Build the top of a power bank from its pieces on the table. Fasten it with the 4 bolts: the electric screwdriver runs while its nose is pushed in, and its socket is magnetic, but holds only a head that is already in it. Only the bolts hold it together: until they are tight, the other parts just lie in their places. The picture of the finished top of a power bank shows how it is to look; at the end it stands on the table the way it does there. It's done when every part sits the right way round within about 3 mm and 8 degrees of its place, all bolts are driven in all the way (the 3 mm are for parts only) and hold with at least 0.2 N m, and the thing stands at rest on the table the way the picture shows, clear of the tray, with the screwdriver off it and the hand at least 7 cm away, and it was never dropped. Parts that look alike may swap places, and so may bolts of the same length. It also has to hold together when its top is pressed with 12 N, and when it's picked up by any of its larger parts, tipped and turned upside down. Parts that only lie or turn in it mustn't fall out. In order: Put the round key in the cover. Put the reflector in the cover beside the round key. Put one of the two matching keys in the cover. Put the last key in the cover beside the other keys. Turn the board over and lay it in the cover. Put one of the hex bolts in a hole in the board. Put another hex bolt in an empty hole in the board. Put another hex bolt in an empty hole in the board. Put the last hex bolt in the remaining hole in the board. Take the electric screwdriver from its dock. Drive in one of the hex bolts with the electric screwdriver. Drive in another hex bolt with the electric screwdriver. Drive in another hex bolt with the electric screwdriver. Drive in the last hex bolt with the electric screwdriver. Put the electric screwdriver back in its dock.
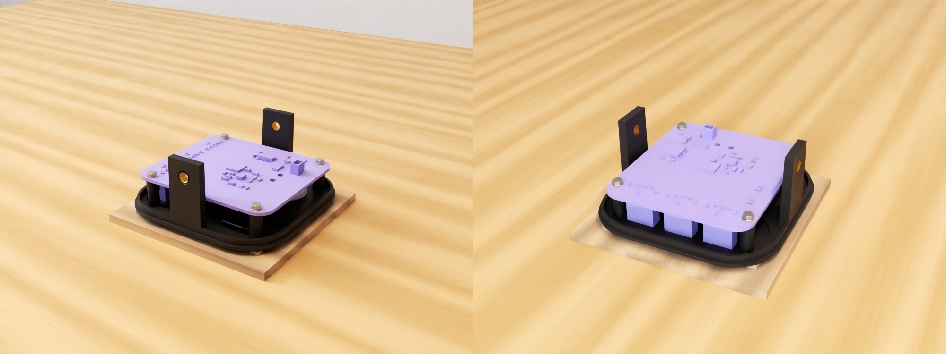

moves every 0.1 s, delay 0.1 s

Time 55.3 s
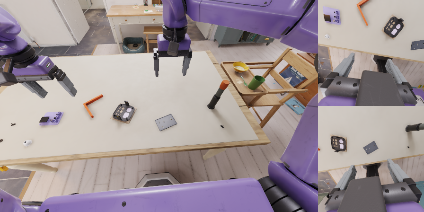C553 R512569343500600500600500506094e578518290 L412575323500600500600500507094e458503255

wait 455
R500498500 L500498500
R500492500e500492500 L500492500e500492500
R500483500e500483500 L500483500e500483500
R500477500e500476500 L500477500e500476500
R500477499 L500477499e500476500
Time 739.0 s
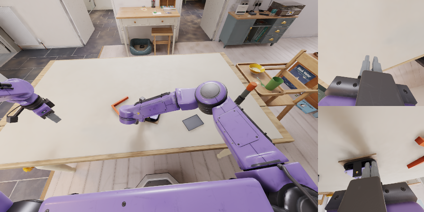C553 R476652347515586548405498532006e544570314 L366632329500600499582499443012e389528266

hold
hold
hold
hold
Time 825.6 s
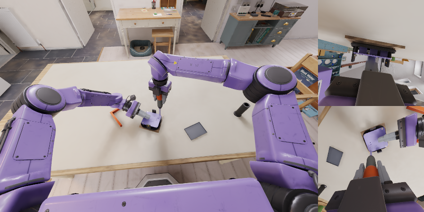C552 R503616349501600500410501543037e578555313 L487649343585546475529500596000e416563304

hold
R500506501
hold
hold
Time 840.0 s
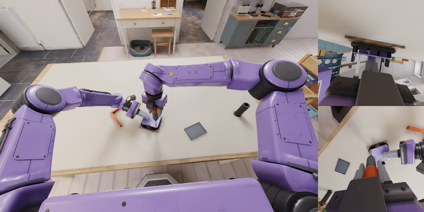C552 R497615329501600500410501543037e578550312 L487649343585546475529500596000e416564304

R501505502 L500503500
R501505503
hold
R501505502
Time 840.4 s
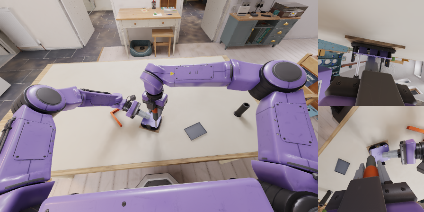C552 R497616329500600500410501543037e579551312 L487649343585546475529500596000e416564304

R501505502
R500505501
R500505501
R500505500 L499504501
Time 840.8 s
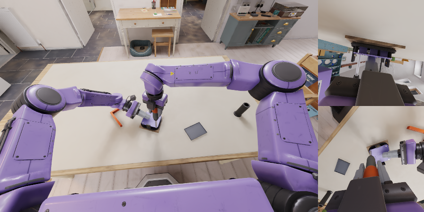C552 R497616329500600500410501543037e579551312 L487649343585546475529500596000e416564304

R500505500
hold
R500505501
R500506501
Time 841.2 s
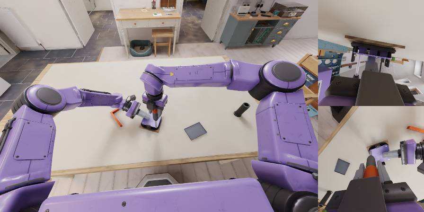C552 R497616329500600500410500543037e578551312 L487649343585546475529500596000e416564304

hold
L500504500
R500505501
hold
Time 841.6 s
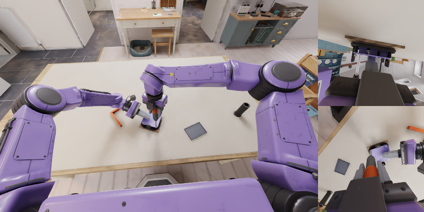C552 R497616329500600500410500543037e578551312 L487649343585546475529500596000e416564304

R500505501
R500505501
R500506501
hold
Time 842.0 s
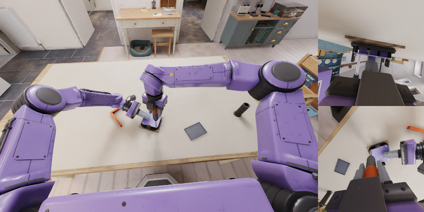C552 R497616329501600500410501543037e578551312 L487649343585546475529500596000e416564304

hold
hold
R500505501
hold
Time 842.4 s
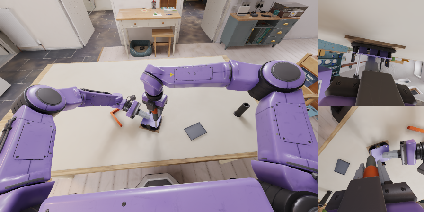C552 R497616329501600500410501543037e578551312 L487649343585546475529500596000e416564304

hold
R500506501
hold
hold
hold
R500505501
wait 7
Re500496499
hold
hold
hold
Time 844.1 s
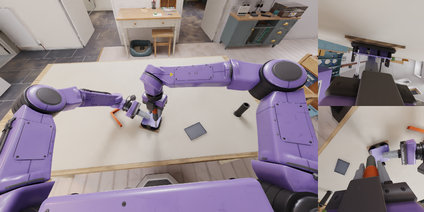C552 R497616329501600500410500543037e578550311 L487649343585546475529500596000e416564304

hold
hold
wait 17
R500501501
R499493501
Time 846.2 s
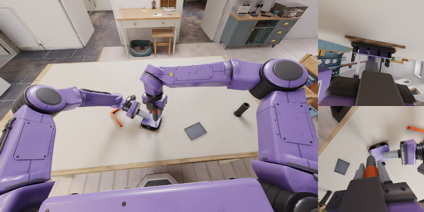C552 R497616329501600500410501543037e578550311 L487649343585546475529500596000e416564304

R497485502
R493478504
R482477510
R468483517 L499503500
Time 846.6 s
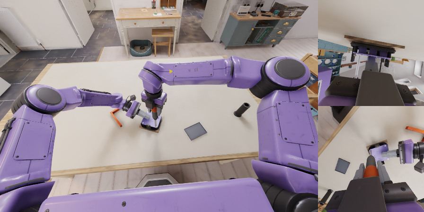C553 R496612330500600500410501543037e577547310 L487649343585546475529500596000e416564304

R456491518
R449496516 L499503500
R455501509
R467506504
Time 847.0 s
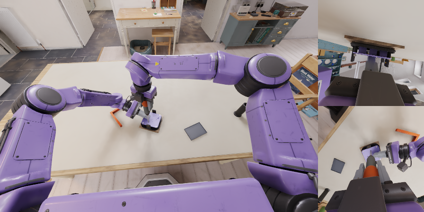C553 R485609334501600499410501543037e567547312 L487649343585546475529500596000e416564304

R481508501 L500504499
hold
hold
hold
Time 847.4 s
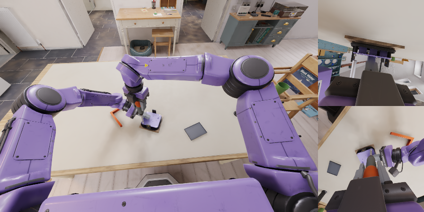C553 R478612335501600500410501543037e558549313 L487649343585546475529500596000e416564304

hold
R500500500
hold
hold
L500503500
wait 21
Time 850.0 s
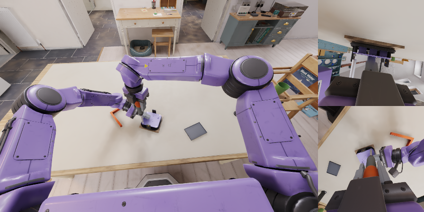C553 R478612335500600500410501543037e558549313 L487649343585546475529500596000e416564304

hold
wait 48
R500500500
R499502500
R498505500
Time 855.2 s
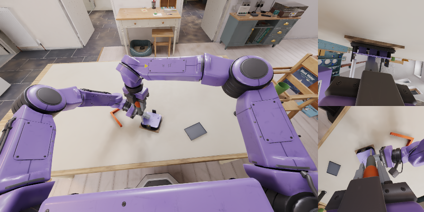C553 R478612335500600500410501543037e558549313 L487649343585546475529500596000e416564304

R498507500
R499508501
R500509501
R500509501
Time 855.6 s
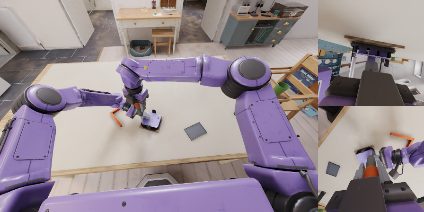C553 R477614335501600500410501543037e558550313 L487649343585546475529500596000e416564304

R500510500
R500507500
L499504500
R500503501
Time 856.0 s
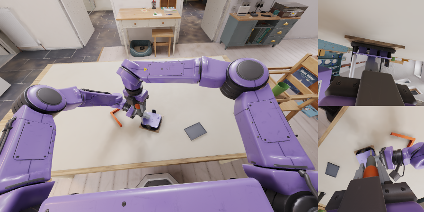C552 R477615335501600500410501543037e557551313 L487649343585546475529500596000e416564304

R500504501
R500505501
hold
R500505501 L500504500
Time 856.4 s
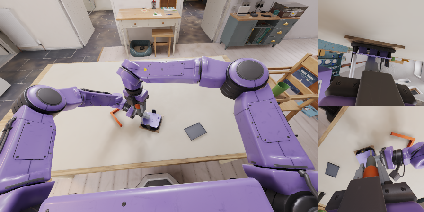C552 R477615335501600500410501543037e557551314 L487649343585546475529500596000e416564304

R500505501
hold
R500505501
R500506501 L500503500
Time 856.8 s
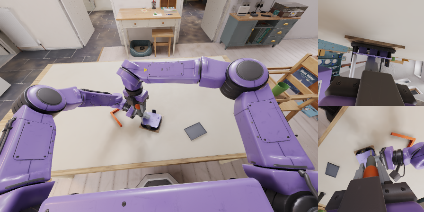C552 R477616335501600500410501543037e557551314 L487649343585546475529500596000e416564304

hold
hold
hold
hold
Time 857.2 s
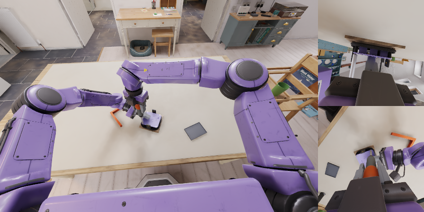C552 R477616335501600500410501543037e557551314 L487649343585546475529500596000e416564304

R500505501
L499504501
R500506501
hold
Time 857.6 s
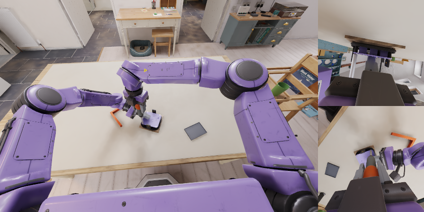C552 R477616335501600500410501543037e557551314 L487649343585546475529500596000e416564304

hold
hold
hold
hold
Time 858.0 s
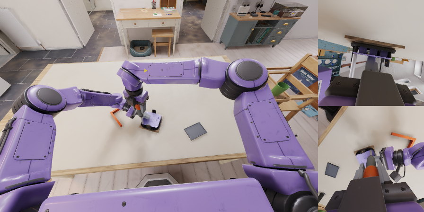C552 R477616335501600500410501543037e557551314 L487649343585546475529500596000e416564304

R500506501
hold
hold
L500504500
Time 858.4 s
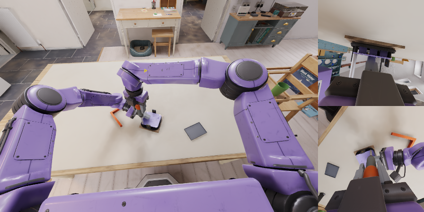C552 R477616335501600500410501543037e557551314 L487649343585546475529500596000e416564304

hold
hold
R500506501
hold
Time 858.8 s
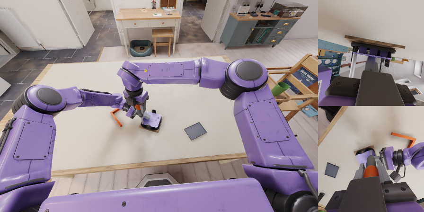C552 R477616335501600500410500543037e557551314 L487649343585546475529500596000e416564304

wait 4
Re502508502
hold
hold
hold
R500502501
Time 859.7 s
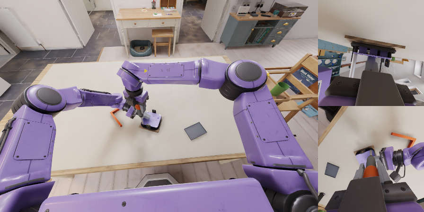C552 R477616335501600500410500543037e558552314 L487649343585546475529500596000e416564304

R501496501
R501489501
R501482501
R500477501
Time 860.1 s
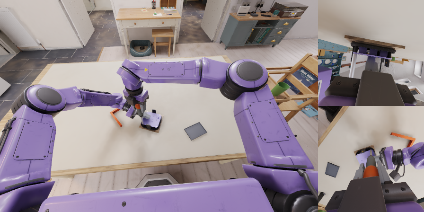C553 R478615335500600500410500543037e558551313 L487649343585546475529500596000e416564304

R500471500 L499503499
R499474499
R499477499
R500484500 L500503500
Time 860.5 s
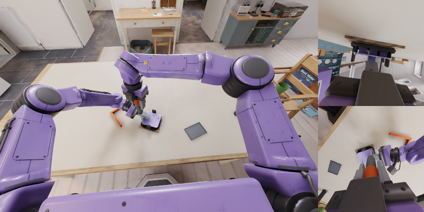C553 R478608335500600500410500543037e558548313 L487649343585546475529500596000e416564304

R500490500
hold
hold
L500504500
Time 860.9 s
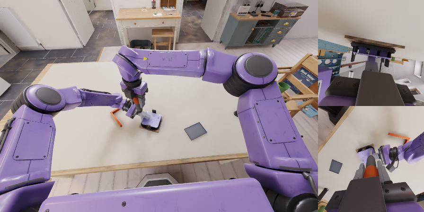C553 R478604334500600500410500543037e558546312 L487649343585546475529500596000e416563304

hold
hold
hold
hold
hold
hold
hold
hold
hold
hold
hold
hold
hold
hold
hold
hold
hold
hold
hold
hold
hold
hold
hold
hold
hold
hold
hold
hold
hold
hold
hold
hold
L500503499
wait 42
L499503500
R500494501 L495500501
R501487502 L490495504
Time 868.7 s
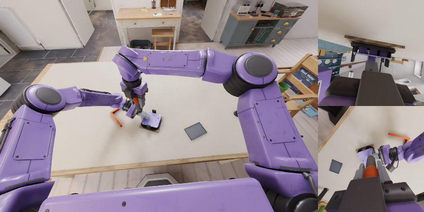C553 R478605334500600500410501543037e558546312 L487649343585546475529500596000e416563304

R510480502500503500500 L480487505502501502500
R522475502500506500500 L472478506504502503514
R539477503500511500500 L461474502512506506510
R554482504500515500500 L453475497521512509520
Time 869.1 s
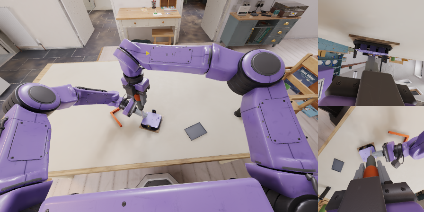C553 R482599335500600500412500547037e563543310 L480644344583549475530498595010e413559302

R563488507500519500500 L445482492530518513500
R567492508500520500500 L441489490535523516510
R569494509500521500500 L438494489536527518500
R571495509500521500500 L436495488536530519510
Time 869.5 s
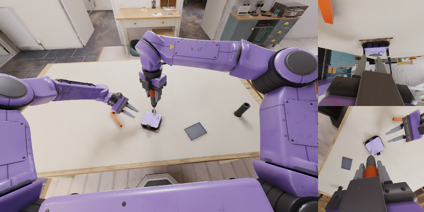C553 R498596337500600500421500561037e575542308 L466640342573565478546477586030e408549297

R574496510500522499500 L435494488534533520500
R575496511499522499500 L436493488532535521510
R575495512499522499500 L437491488529537522500
R574494511499521500500 L436488488527538523500
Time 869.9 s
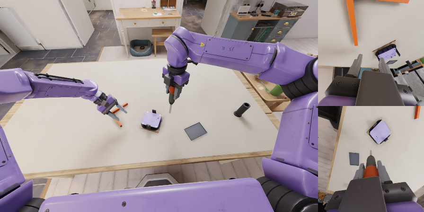C553 R520595340500600500436500577037e593543303 L447639339552584484575464555050e405536289

R574494510500521500500 L436487489524540524500
R575494510500521500500 L435486490522541525500
R575495509500522499500 L437488491518541525500
R574497510500522499500 L440489491515539524500
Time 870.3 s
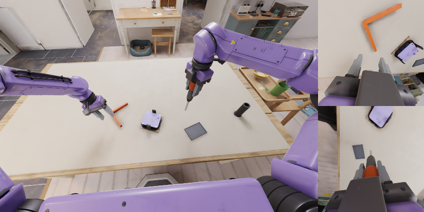C553 R542593343499600500454500589037e607544293 L428635336526596492596475512050e405526281

R573498509500522499500 L449492492510533521500
R573498509500521499500 L460495492507526517500
R573496509500521500500 L474497494504517512500
R575495509500521500500
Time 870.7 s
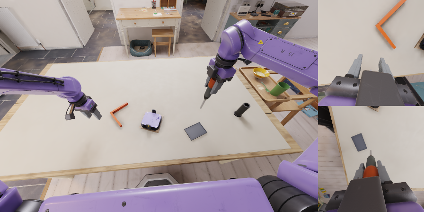C553 R566592346500600500477500597037e619548281 L413633333503600499597497476050e407519275

R575495509500521500500 L493499498
R576496509499522499500
R576496509499522499500
R576496509499522499500
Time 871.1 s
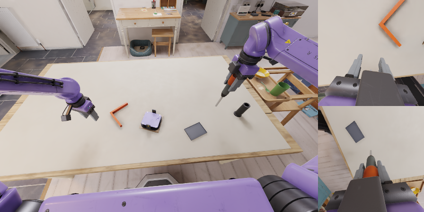C553 R585591348499600500496500600037e623551276 L411633333500600500596500472050e408518274

R575495510500521499500
R574495511500521499500
R573495511500521499500
R573495510500522499500
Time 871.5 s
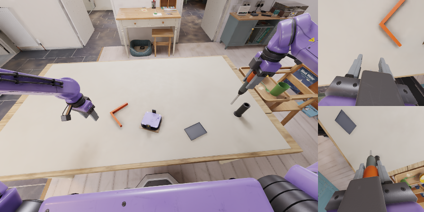C553 R610590351500600499521501598037e626553271 L411632333500600500596500472050e408518275

R569495509500520499500
R564497507500519499500
R549502505500514499500
R533510504
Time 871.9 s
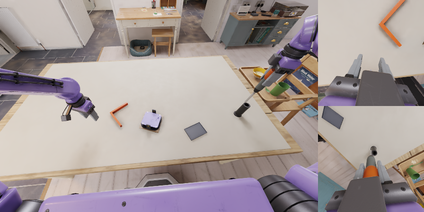C553 R627589353499600499538501593037e626553271 L411633333500600500596500472050e408518275

R517512502
R508509501500502500500
hold
hold
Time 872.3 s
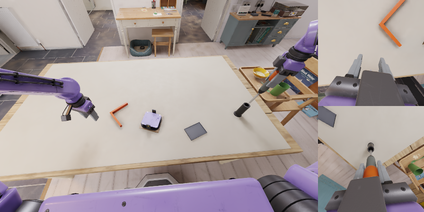C553 R634593354500600499543501590037e626554272 L411633333500600500596500472050e408518274

hold
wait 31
R499499500
R499503500
R499510501
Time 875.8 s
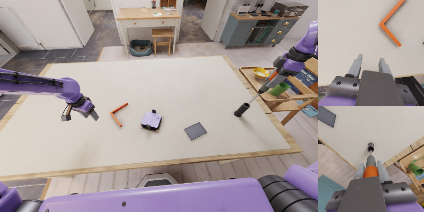C553 R634593354499600499543501590037e626554272 L411633333500600500596500472050e408518275

R500518501
R500526500
R500534500
R499539500
